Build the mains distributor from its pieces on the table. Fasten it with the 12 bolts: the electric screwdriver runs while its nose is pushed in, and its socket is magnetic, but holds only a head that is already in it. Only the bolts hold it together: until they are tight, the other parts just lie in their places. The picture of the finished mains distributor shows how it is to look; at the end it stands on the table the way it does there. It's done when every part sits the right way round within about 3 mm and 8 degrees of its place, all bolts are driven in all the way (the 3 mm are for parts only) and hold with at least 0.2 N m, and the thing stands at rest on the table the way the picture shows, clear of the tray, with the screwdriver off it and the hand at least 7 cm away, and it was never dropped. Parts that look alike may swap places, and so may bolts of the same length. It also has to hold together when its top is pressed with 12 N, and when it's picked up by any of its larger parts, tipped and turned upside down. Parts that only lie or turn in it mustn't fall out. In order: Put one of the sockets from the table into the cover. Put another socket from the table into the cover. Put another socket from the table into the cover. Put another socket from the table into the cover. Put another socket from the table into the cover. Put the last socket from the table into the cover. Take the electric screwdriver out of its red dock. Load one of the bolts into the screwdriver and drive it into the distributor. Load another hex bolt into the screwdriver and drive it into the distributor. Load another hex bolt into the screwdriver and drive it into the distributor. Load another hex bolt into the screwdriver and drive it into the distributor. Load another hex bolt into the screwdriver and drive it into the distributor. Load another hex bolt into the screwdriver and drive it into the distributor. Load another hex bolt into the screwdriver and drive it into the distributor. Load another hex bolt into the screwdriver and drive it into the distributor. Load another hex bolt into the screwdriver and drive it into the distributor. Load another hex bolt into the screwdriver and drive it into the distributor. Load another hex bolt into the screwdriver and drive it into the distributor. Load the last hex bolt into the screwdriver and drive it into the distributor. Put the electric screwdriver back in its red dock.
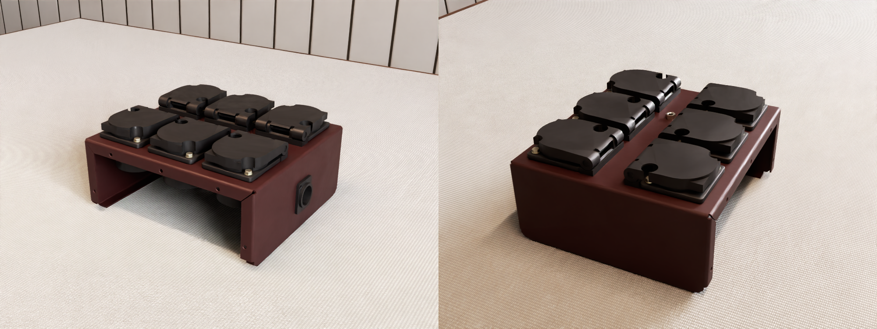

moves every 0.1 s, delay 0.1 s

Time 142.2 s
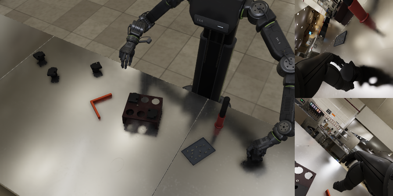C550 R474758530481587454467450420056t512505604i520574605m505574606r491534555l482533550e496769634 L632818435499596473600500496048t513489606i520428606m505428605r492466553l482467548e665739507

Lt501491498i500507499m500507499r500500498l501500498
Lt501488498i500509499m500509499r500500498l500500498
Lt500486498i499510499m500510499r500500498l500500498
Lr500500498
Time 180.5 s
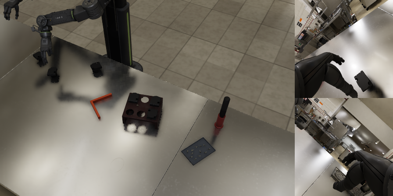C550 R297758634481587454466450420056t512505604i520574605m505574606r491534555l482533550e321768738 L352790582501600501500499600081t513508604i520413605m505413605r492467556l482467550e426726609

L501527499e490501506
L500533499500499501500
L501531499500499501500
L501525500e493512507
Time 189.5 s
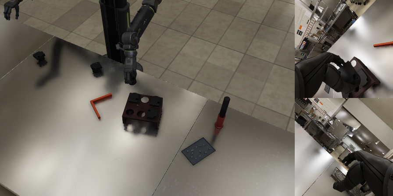C550 R297758634481587454466450420056t512505604i520574605m505574606r491534555l482533550e321768738 L478774524516599496521500598054t512495605i520428605m505430605r492464547l482465542e506709613

hold
B500505500
Lt501484500 B500517500
B500531500
B500539500
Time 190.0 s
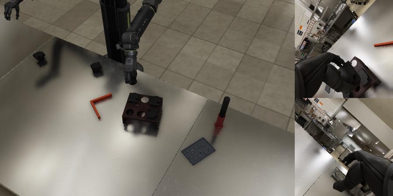C550 R298759633481587454466450420056t512505604i520574605m505574606r491534555l482533550e323768736 L479774523516599496521501598054t512495605i520428605m505430605r492464547l482465542e509709612

Lt500484499 B500538501
B500527501
hold
Lm500510497
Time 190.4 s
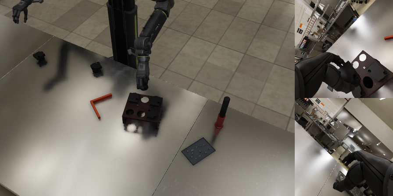C550 R314758623480587455467450420056t512505604i520574605m505574606r491534555l482533550e336768729 L495776514515599497521500598054t512495605i520428605m505429605r492464547l482465542e521709605

hold
hold
hold
hold
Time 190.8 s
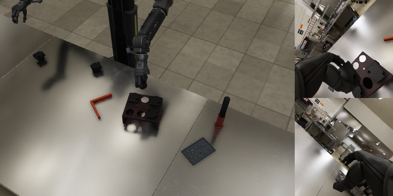C550 R311759626481587454466450420056t512505604i520574605m505574606r491534555l482533550e336768729 L491774516516599496521501598054t512495605i520428605m505429605r492464547l482465542e521709605

hold
Lt499484499
hold
hold
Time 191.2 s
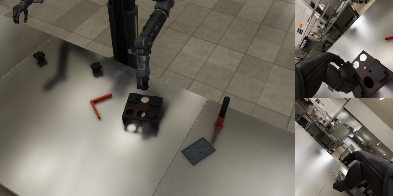C550 R312758624481587454467450420056t512505604i520574605m505574606r491534555l482533550e336768729 L493775515516599496521500598054t512495605i520428605m505429604r492464547l482465542e522709605

hold
Lt501485499
hold
hold
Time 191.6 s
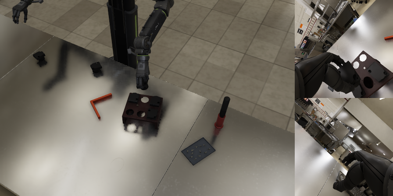C550 R312758625481587454466450420056t512505604i520574605m505574606r491534555l482533550e336768729 L493775515516599496521500598054t512495605i520428605m505429604r492464547l482465542e522709605

Lt500484499
hold
hold
L500501501
L501508501
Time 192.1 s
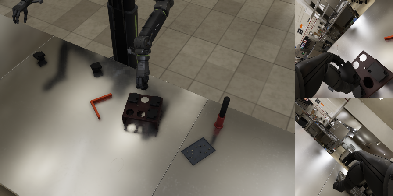C550 R312758625481587454466450420056t512505604i520574605m505574606r491534555l482533550e336768729 L493775515516599496521500598054t512495605i520428605m505429604r492464547l482465542e522709605

L501518501
L502530501
L501539501
L501543501
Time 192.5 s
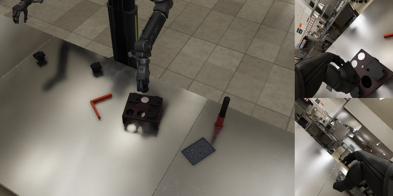C550 R312758625481587454466450420056t512505604i520574605m505574606r491534555l482533550e336768729 L493781515516599496521500598054t512495605i520428605m505429604r492464547l482465542e520711604

L500540502
L499531502
L499521502
L499511502
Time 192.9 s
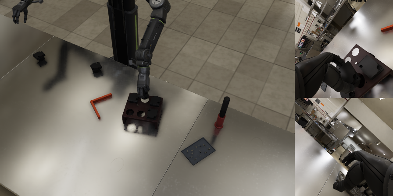C550 R312758624481587454466450420056t512505604i520574605m505574606r491534555l482533550e336768729 L493795515516599496521500598054t512495605i520428605m505429604r492464547l482465542e516716601

hold
hold
Lt501484499
hold
hold
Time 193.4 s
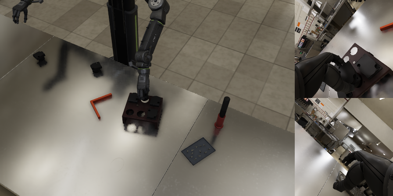C550 R312758625481587454466450420056t512505604i520574605m505574606r491534555l482533550e336768729 L493797515516599496521500598054t512495605i520428605m505429604r492464547l482465542e515717601

hold
hold
hold
hold
Lt500484499
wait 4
Lm501510498
hold
hold
hold
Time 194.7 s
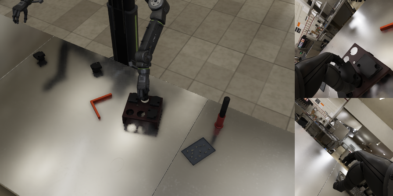C550 R312758625481587454466450420056t512505604i520574605m505574606r491534555l482533550e336768729 L493797515516599496521500598054t512495605i520428605m506429604r492464547l482465542e515717601

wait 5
Lm499510498
hold
hold
hold
